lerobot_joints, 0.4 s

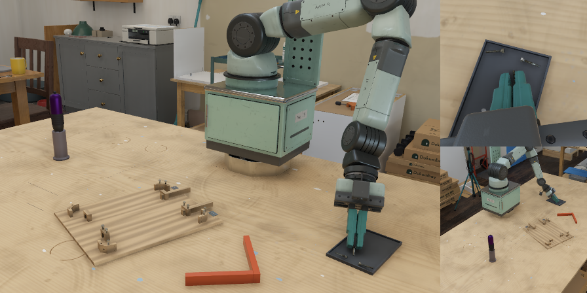R joints -91 69 -27 111 37 -21 28, 296 399 22, 63 22 -74, 34 -94 1, 6. Camera 1094 614 485, -78 -53 -33, -57 82 2
{"j1.pos": -90.7, "j2.pos": 68.9, "j3.pos": -26.9, "j4.pos": 111.1, "j5.pos": 37.3, "j6.pos": -21.1, "j7.pos": 27.6, "grip.pos": 7}

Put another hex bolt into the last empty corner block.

{"j1.pos": -88.5, "j2.pos": 59.9, "j3.pos": -28.5, "j4.pos": 117.2, "j5.pos": 35.2, "j6.pos": -16.8, "j7.pos": 26.1, "grip.pos": 0}
